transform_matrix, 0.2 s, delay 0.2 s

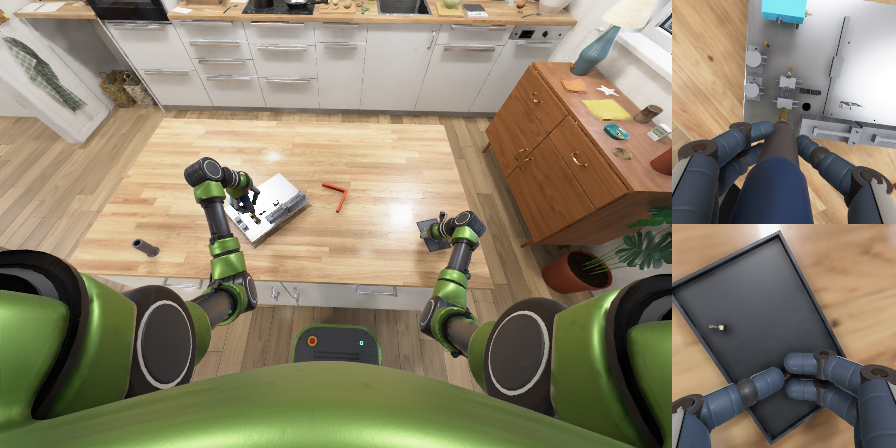R 540 -405 5, 20 -22 -96, -18 -97 19, 0, tips 0 -9 128, 12 9 131, -12 8 130. L 571 348 178, 0 3 -100, 75 -66 -3, 18, tips 0 17 144, 12 -17 146, -12 -20 146. Base. Camera 101 3 876, 50 2 -87, 4 -100 0
right matrix: 0.964 -0.181 0.195 0.540 -0.136 -0.965 -0.223 -0.405 0.229 0.189 -0.955 0.005; gripper: 0.000; thumb: 0.000 -0.009 0.128; index: 0.012 0.009 0.131; middle: -0.012 0.008 0.130
left matrix: 0.662 0.750 -0.005 0.571 0.749 -0.661 0.033 0.348 0.022 -0.025 -0.999 0.178; gripper: 0.018; thumb: 0.000 0.017 0.144; index: 0.012 -0.017 0.146; middle: -0.012 -0.020 0.146
base: 0.000 0.000 0.000

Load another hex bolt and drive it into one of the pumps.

right matrix: 0.964 -0.181 0.195 0.539 -0.136 -0.965 -0.224 -0.405 0.229 0.189 -0.955 0.004; thumb: 0.000 -0.004 0.127; index: 0.012 0.004 0.129; middle: -0.012 0.003 0.129
left matrix: 0.662 0.750 -0.004 0.571 0.749 -0.661 0.034 0.348 0.022 -0.026 -0.999 0.171; gripper: 0.003; thumb: 0.000 -0.010 0.131; index: 0.012 0.005 0.136; middle: -0.012 0.008 0.132
